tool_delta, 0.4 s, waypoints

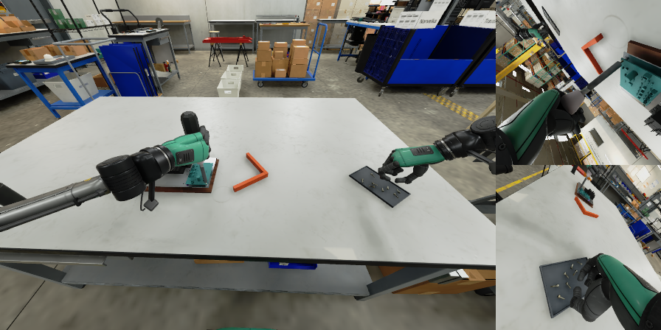R 454 405 348, -2 100 0, -95 -2 32, 4, tips 17 34 107, 18 61 108, 6 44 74, -10 41 65, -21 39 59. L -146 269 395, -14 13 98, -98 -16 -12, 0, tips 16 -62 116, 22 -47 118, 5 -32 116, -10 -37 75, -23 -36 72. Base. Head 2 29. Camera 431, 0 69 73, 100 1 0

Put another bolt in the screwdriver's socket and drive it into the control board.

R500500500t500500500i500500500m500500500l500500500 L503500499500501500501t509488493i497511494m500501499r500498491l502497487 B500500500
